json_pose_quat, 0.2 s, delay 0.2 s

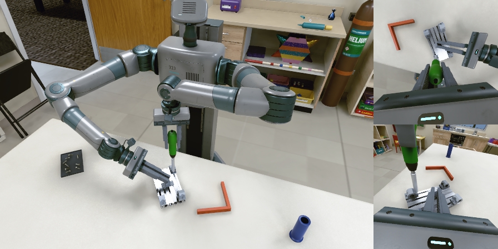R 527 71 61, -11 88 -46, 99 12 0, 8. L 458 74 191, 0 0 -100, 43 -90 0, 36. Base. Camera 1135 379 889, -73 -27 -63, -35 94 1
{"right": {"position": [0.527, 0.071, 0.061], "rotation": [0.390, -0.568, -0.638, -0.344], "gripper": 0.008}, "left": {"position": [0.458, 0.074, 0.191], "rotation": [0.002, 0.976, 0.220, -0.001], "gripper": 0.036}, "base": [0.000, 0.000, 0.000]}

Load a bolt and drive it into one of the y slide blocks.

{"right": {"position": [0.526, 0.070, 0.056], "rotation": [0.389, -0.569, -0.639, -0.341], "gripper": 0.009}, "left": {"position": [0.459, 0.075, 0.185], "rotation": [0.003, 0.976, 0.219, 0.000], "gripper": 0.026}}
